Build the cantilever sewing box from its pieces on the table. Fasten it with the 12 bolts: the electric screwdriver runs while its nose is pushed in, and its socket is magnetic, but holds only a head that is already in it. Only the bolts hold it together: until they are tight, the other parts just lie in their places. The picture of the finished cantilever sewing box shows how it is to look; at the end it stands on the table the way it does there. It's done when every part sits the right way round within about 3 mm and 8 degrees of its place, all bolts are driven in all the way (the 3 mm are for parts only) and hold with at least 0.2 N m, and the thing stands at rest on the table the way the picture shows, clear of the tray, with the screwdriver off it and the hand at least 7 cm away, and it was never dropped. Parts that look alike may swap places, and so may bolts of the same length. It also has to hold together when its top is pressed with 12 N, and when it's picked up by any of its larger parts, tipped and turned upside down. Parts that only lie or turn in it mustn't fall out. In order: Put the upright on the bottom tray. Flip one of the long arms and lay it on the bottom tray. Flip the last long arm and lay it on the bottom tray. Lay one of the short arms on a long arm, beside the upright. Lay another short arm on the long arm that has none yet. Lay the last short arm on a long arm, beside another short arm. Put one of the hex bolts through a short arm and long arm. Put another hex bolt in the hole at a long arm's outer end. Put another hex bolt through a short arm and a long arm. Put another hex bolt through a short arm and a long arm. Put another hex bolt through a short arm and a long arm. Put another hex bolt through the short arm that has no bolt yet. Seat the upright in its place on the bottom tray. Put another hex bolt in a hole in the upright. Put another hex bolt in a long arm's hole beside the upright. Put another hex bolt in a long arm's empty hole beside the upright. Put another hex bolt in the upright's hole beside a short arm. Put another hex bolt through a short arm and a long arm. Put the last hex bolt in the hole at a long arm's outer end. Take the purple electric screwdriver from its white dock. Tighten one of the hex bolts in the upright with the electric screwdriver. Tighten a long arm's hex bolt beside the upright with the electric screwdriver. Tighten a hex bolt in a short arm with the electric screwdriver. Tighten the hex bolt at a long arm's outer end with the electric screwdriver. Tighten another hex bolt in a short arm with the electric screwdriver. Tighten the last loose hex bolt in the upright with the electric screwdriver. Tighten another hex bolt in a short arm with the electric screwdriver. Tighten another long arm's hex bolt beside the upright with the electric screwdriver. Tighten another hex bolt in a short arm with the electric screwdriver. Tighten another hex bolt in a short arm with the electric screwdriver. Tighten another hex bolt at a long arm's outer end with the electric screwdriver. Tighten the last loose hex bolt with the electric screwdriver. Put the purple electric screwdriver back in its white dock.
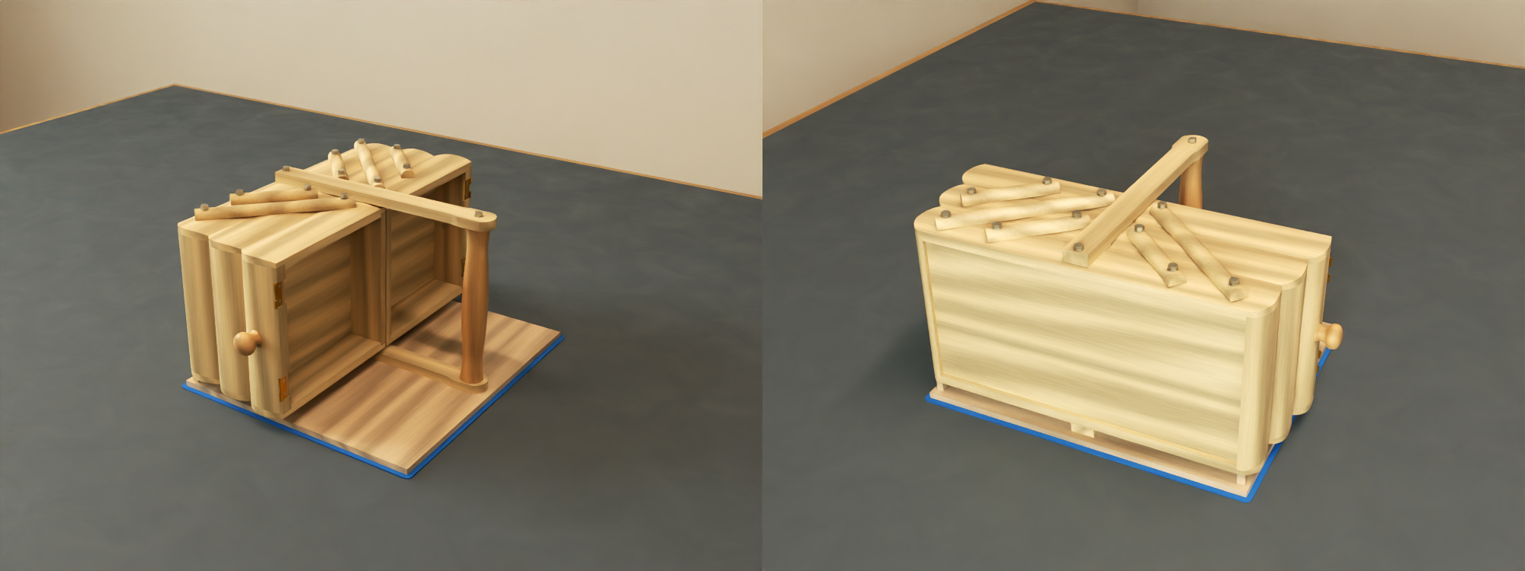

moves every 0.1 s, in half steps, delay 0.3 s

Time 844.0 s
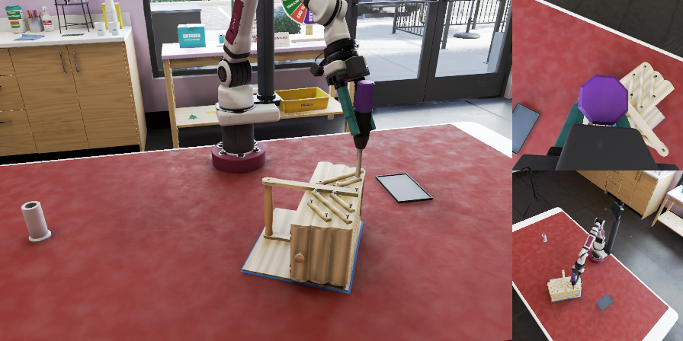C527 R551579446524586455412500452031

hold
R500508500
hold
hold
R500508500
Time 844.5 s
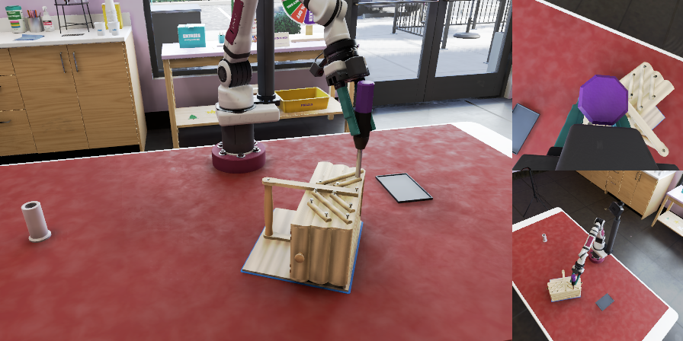C527 R551579446524586455412500452031

hold
hold
hold
hold
hold
